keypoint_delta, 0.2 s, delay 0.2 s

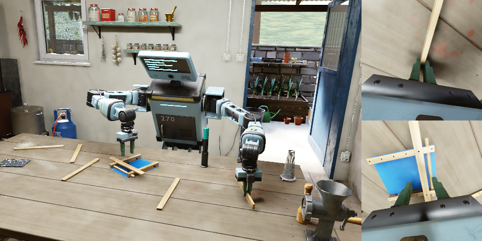R -277 583 1447, -1 100 -4, -64 -3 -77, 52. L 327 665 1181, 1 100 0, 100 -1 7, 9. Base. Camera 691, 1 26 97, 100 -3 0

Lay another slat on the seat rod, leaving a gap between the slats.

R547474514485506469506485456 L486468503495499507514500506
